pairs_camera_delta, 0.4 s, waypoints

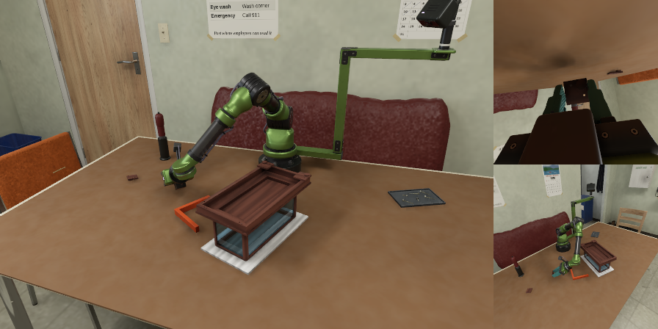R -264 54 1239, -35 19 92, -89 22 -39, 37. Camera 625, -3 -90 -43

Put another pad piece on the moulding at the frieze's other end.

position x=+38 y=-21 z=-99 rotation rx=-23.4 ry=+6.2 rz=+12.6 grip=-36
